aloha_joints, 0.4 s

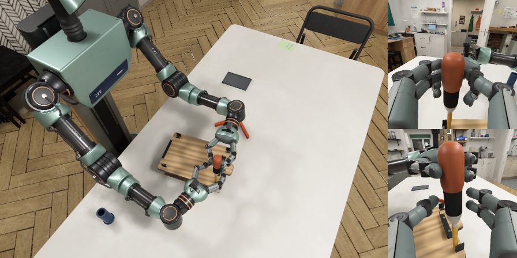R joints 39 8 55 94 -84 3, 655 -78 213, 19 98 -4, 98 -19 2, 43, tips 0 -31 145, 12 30 146, -12 30 146. L joints 42 -8 58 80 -77 10, 658 -68 260, 15 -99 -2, -99 -15 0, 26, tips 0 23 144, 12 -21 146, -12 -21 146. Torso joints 671. Base. Camera 831 -444 1088, -32 46 -83, 86 51 -5
[0.728, -0.145, 1.012, 1.399, -1.346, 0.182, 0.21, 0.000, 0.023, 0.144, 0.012, -0.021, 0.146, -0.012, -0.021, 0.146, 0.677, 0.132, 0.960, 1.632, -1.458, 0.053, 0.34, 0.000, -0.031, 0.145, 0.012, 0.030, 0.146, -0.012, 0.030, 0.146, 0.671, 0.000, 0.000, 0.000]

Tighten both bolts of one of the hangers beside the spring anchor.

[0.728, -0.144, 0.998, 1.404, -1.344, 0.169, 0.09, 0.000, -0.008, 0.129, 0.012, 0.006, 0.133, -0.012, 0.005, 0.136, 0.678, 0.132, 0.942, 1.634, -1.460, 0.036, 0.27, 0.000, -0.026, 0.145, 0.012, 0.026, 0.146, -0.012, 0.026, 0.146, 0.671, 0.000, 0.000, 0.000]
